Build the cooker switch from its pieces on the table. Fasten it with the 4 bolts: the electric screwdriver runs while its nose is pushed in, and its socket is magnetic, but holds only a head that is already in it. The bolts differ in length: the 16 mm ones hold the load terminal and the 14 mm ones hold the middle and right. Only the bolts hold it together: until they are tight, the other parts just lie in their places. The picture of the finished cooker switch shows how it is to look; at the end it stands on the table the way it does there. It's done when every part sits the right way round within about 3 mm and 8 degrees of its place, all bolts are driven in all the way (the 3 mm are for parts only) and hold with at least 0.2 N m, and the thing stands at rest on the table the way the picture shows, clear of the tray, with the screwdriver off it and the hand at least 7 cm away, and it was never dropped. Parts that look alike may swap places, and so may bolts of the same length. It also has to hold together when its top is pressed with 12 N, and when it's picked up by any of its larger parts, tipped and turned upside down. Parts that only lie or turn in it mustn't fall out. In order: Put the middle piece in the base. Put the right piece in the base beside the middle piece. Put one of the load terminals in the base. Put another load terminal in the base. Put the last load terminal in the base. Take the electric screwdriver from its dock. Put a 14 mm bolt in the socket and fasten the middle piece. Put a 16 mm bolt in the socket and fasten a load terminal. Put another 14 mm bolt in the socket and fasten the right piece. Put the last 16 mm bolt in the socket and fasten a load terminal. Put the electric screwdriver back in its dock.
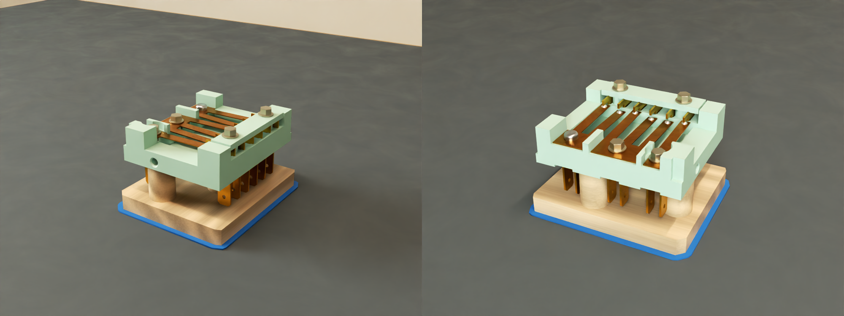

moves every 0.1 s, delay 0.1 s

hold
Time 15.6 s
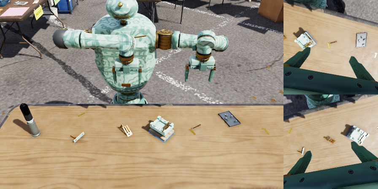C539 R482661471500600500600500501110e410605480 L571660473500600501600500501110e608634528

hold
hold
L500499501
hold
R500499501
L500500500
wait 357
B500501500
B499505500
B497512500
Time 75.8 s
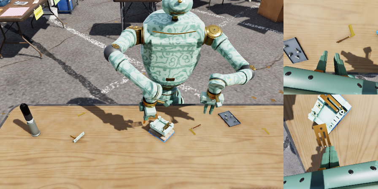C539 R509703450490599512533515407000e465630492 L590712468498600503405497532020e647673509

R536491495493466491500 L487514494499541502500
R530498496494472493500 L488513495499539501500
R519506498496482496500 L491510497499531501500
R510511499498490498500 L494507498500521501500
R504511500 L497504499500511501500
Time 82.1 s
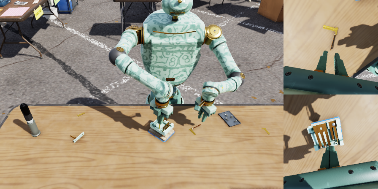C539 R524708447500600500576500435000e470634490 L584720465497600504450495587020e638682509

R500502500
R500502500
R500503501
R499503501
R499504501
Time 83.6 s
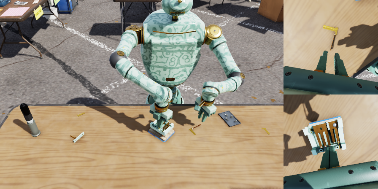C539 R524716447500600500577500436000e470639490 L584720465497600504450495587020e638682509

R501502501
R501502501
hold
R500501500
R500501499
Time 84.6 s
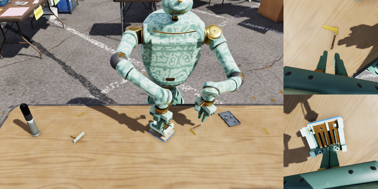C539 R524718447500600500577500436000e471641490 L584720465497600504450495587020e638682509

R499501500
R499501500
hold
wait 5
R500500500500500500515
R500500500500500500507
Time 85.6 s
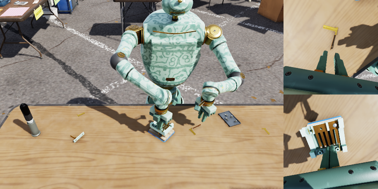C539 R524719447500600500577500436002e471641490 L584720465497600504450495587020e638682509

hold
R501501500
hold
hold
hold
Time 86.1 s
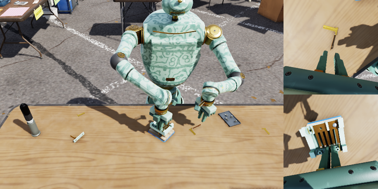C539 R524719447500600500577500436005e471641490 L584720465497600504450495587020e638682509

R500498501
R500496501
R500489501
R501481501
R501472502
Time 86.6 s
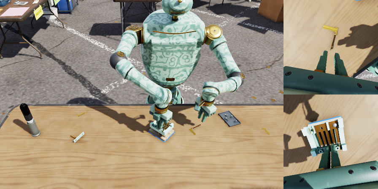C539 R524715447500600500577500436005e470638490 L584720465497600504450495587020e638682509

R500465503
R499466502
R500474500
R501486499
hold
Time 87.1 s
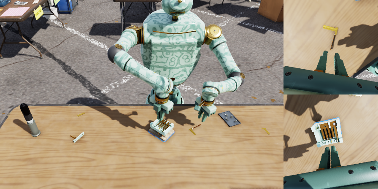C539 R524701448500600500577500436005e469630491 L584720465497600504450495587020e638682509

R500499501
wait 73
L500501501500500500492
L499506501
L498514502500500500492e494513506
L499522502500501500500
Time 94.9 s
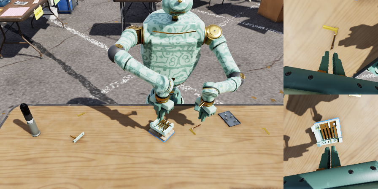C539 R524700448500600500577500436005e469630491 L584722465497600504450495587010e636684511

L501526501
L501521501
L499513501
L498507500
L499504500
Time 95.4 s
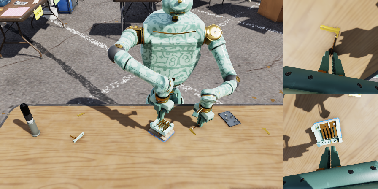C539 R524700448500600500577500436005e469630491 L584732465497600504451494587010e634690514

hold
L500500501
hold
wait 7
L500500500500500500490
hold
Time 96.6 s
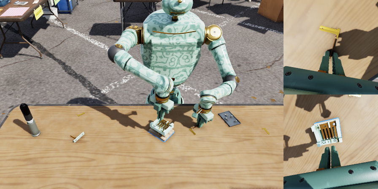C539 R524700448500600500577500436005e469630491 L583733465497600504451495587010e634690515

hold
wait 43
R500499501500501500503
R501498502500506500500 L500497500
R501497503499512499503 L500494500
R503495505499521498500 L500490501
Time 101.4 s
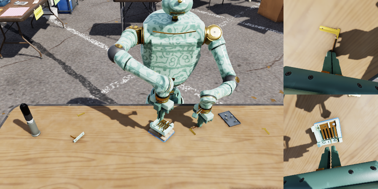C539 R524700448500600500573500431007e468630491 L583732465496600504451494587001e634690514

R505493508500529496503 L500486501
R506492510500536495500 L499482501500500501500
R506492510500539495500 L498480502500499502500
R506492511501540495500 L494481503501496505500
R506493511502540494503 L490484503503493509500
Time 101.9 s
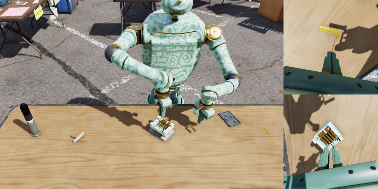C539 R527697452507600498522496402010e463631493 L583724466495600504450494587001e637685512

R506493511503540494500 L484487504504491513500
R507492511504540494500 L480489505505489515500e498508506
R506492511504539494500 L478491505506488516500
R505491511505539494500 L478492505507487518500
R506491511506539494500 L478492506508487518500
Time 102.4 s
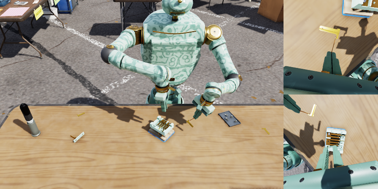C539 R530693458515599496451503413013e458634494 L573718468469594509439473574001e636689514

R507491510506539493500 L478490507509488518500
R507491510506539493500 L478489507510488517500
R506492511507539493500 L478489507510489517500
R507492511508539493500 L479489507511489518500
R507493512509538493500 L479488507512490518500
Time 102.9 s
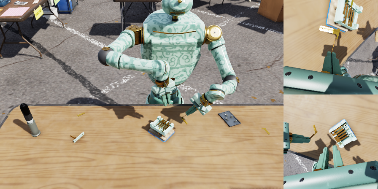C539 R534688463523597493407520468013e454638496 L561713471438577514439441553001e634695519

R507495510509535493500 L479487507513490517500
R507499508508530494500 L479486508513491517500
R507506505506522496500 L480487508513492517500e488516514
R507513503503512497500 L480488508513493516500
R506518501501505498500 L482490506513494515500
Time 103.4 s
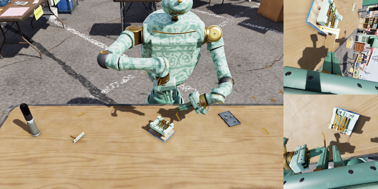C539 R537689467529595492407530522013e453644496 L551706475415550517455415526001e629702526

R506518500 L484491505511495513500
R505515500 L489494503508497509500
R504510500500500500500 L492495502506498506500
R502505500 L496497501503499503500
hold
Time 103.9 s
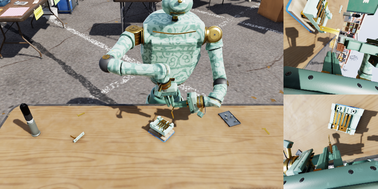C539 R540696467530595492408531525013e455648496 L544703476407531518470405508001e625705529

hold
R500499501
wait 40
R500500500500500500497
R501502500500501500507
R502504499500502500500
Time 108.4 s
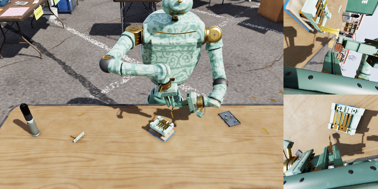C539 R540697467530595492408531525010e455648496 L544703476407531518470405508001e625705529

R501506499500503500500
R500506499500503500500
R500506499500502500500
R501505499500502500503
R501503499
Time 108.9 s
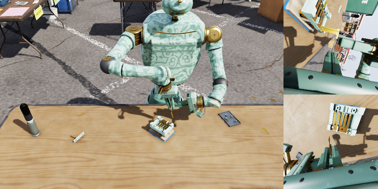C539 R540700466530595491409531529013e456650495 L544703476407531518470405508001e625705529

R501502499500500500496
R501502500
R501502501
R501502501
hold
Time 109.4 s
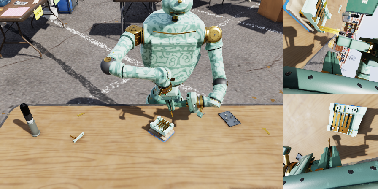C539 R541701466530595491410531529008e457651495 L544703476407531518470405508001e625705529

hold
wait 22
R500500501500500500492
hold
hold
hold
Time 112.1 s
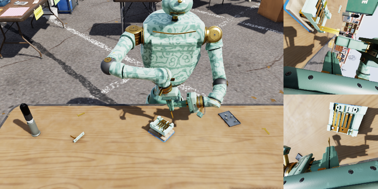C539 R541702466530595491410531529000e457651495 L544703476407531518470405508001e625705529

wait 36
L500499500500500500514
L500499500500500500512
hold
hold
L501499501
R500499500 L505498500
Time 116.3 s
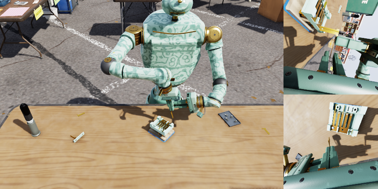C539 R541702466530595491410531529000e457651495 L544702476407531518470405508013e625705529

L510496499
L520492496
L529489494500499500505
R498499499501501501500 L535487494504498498500
R493499498502503502500 L537488495509497495500
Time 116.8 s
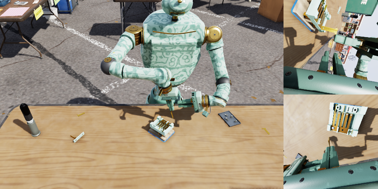C539 R541702466530595491410531529000e457651495 L554699474407531517470405507018e634701528

R483498494504508506500 L539494494516494490500
R473497489506514510500 L540502493523490486500
R464496485508519514500 L541507491528487483500
R459496483508522516500 L541508490529484482504
R465501485506518514500 L542509492529482481500
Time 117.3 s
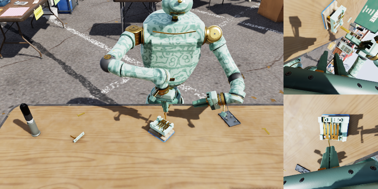C539 R528700460512599496415512552000e457644495 L575699470413546516451419466018e651689526

R477508491504512510500 L542509494529480481507
R488512496502506506500 L542509493528479481500
R496511499 L542510492526478482500
R499507500 L543510492525476482500
L544510493525474481500
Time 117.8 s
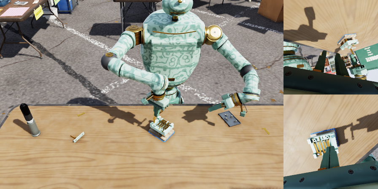C539 R520705456499600501424499565000e458644494 L597704466426566514456467417025e663675526

R500500501 L543508494523473482500
L541507493521473482500
L542509493520471483500
L542510492519470483500
L542510492518469483500
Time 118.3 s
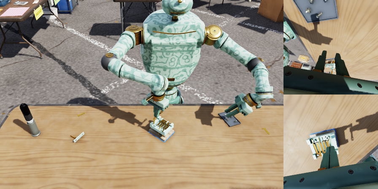C539 R520705456499600501424499565000e458644494 L620709462443582510502514401025e669665526

L543508492517468483500
L544507493515467483500
L544507493513466484500
L543508493511466485500
L543509491509465484500
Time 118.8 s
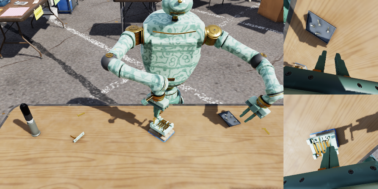C539 R520705457499600501424499565000e458644494 L643714458464593508563530428025e671659526

L543508490508464485500
L543507491506464485500
L544507492504464485500
L543507492503464486500
L537506493501467488500
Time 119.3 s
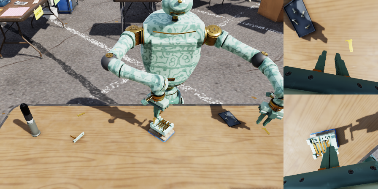C539 R520705456499600501424499564000e458644494 L667718453486599504598514488025e670657523

L530505494499471489500
L520504496499480492500
L512502498499489496500
L505501499499496498500
hold
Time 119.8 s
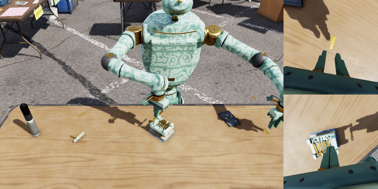C539 R520705456499600501424499565000e458644494 L679720451499600501597501526025e669657522

hold
hold
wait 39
R500500500
R499501500
R499503501
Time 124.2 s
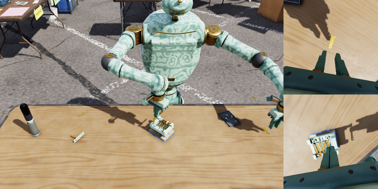C539 R520706456499600501424499565000e458644494 L679721451499600501597500526025e669657522

R499503501
R499503501
hold
R500502500
hold
